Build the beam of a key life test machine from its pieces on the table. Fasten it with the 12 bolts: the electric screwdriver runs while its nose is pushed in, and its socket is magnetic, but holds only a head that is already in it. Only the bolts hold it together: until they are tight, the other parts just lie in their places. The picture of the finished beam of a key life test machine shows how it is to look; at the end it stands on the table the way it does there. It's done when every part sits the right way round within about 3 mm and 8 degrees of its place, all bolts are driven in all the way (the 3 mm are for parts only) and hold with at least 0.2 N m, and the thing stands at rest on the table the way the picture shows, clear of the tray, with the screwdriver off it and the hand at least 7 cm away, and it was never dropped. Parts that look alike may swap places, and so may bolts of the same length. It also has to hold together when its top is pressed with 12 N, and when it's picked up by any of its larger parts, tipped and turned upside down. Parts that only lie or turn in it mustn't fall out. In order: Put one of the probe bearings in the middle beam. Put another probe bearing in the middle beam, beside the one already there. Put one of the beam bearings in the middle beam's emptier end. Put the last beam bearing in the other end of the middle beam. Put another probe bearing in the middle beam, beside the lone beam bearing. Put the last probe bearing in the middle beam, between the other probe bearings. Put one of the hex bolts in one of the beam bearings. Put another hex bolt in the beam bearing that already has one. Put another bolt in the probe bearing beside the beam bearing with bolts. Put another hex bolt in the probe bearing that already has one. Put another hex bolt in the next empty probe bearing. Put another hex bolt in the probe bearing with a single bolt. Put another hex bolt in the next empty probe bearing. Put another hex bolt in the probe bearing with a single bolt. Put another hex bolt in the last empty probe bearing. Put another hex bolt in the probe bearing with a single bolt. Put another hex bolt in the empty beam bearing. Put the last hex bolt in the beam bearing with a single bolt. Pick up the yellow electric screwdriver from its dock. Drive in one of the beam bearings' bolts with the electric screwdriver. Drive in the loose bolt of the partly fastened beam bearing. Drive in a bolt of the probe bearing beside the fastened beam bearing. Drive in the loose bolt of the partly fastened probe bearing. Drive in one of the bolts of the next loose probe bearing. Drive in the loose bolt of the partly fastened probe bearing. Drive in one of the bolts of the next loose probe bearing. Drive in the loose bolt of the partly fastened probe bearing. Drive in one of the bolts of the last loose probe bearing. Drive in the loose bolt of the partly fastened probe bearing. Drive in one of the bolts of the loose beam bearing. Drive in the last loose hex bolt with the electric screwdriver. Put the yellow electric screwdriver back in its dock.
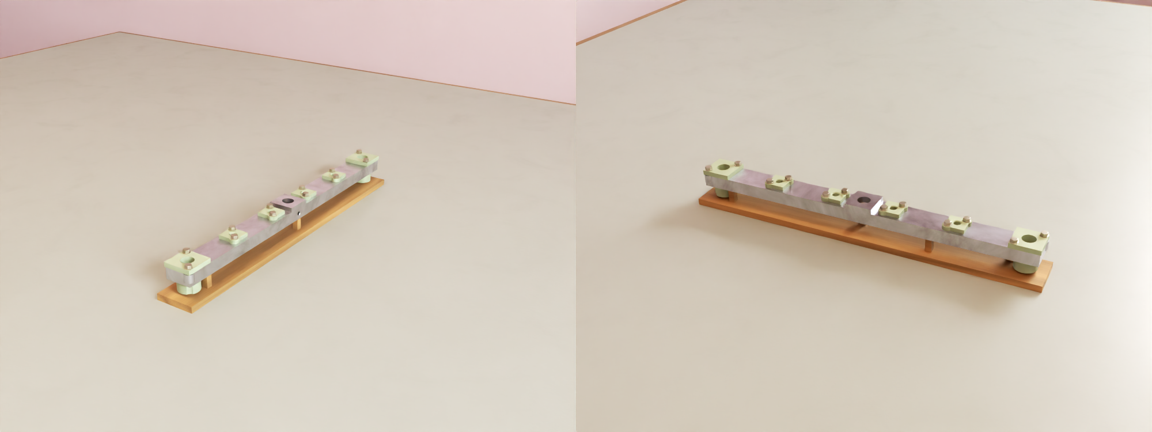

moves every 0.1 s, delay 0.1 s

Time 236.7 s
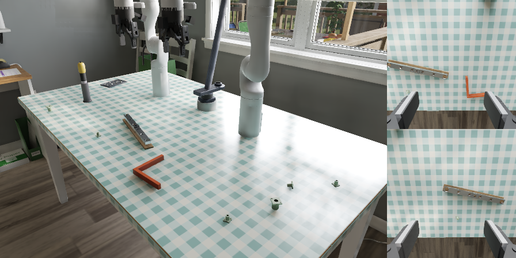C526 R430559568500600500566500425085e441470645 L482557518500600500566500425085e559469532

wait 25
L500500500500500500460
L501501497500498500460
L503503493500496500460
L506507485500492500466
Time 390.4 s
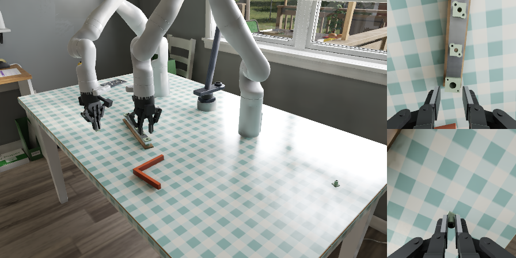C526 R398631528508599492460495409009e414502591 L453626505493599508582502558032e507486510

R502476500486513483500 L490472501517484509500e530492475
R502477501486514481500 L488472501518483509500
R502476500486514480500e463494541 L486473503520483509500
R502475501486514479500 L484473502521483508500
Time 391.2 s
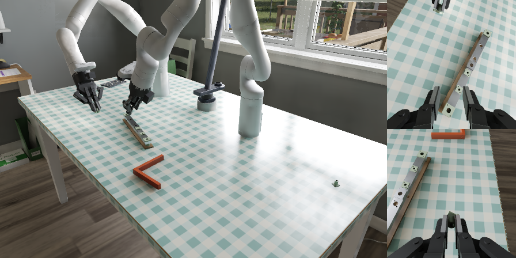C526 R399610529546572448426499433009e385500624 L440603507459579547548475584032e525485489

R503475502490509474500 L480475505525487504500
R502476503490508473500 L479476504526488503500
R501475503490508473500e466530526 L478477506526489503500
R502475503490507473500 L477479507527490502500
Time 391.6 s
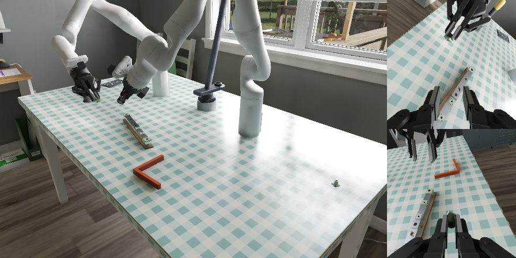C526 R400601530559548435421517441009e374506633 L433594509448560561536451579032e527489481

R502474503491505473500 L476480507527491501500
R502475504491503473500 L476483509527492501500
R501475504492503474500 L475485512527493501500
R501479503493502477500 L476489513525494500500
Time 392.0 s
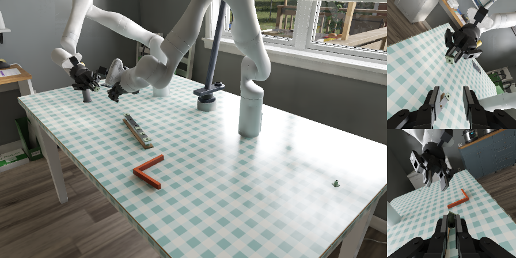C526 R401589532566512426429542443009e360523644 L421585514438531572527422556033e523502466

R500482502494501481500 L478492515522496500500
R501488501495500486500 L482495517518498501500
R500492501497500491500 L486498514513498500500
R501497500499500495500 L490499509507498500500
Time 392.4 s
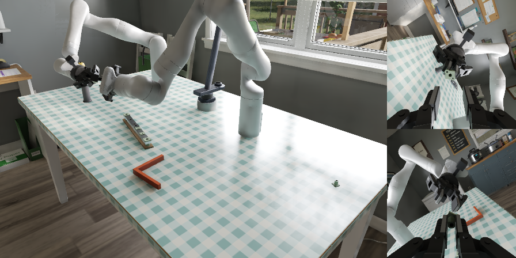C526 R401584532566494425438552441010e355532646 L414582520435512575525410536033e517514459

L494500507
L498501504501500500500
R500500500
L500500500
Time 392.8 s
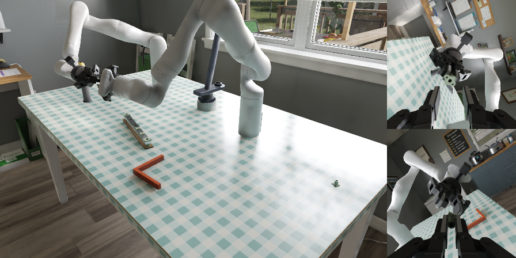C526 R401583532566492425439553441009e355533646 L412582522435510575525409533033e516515458

hold
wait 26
L499500501500500501500
L497501503
L494502505501499502500
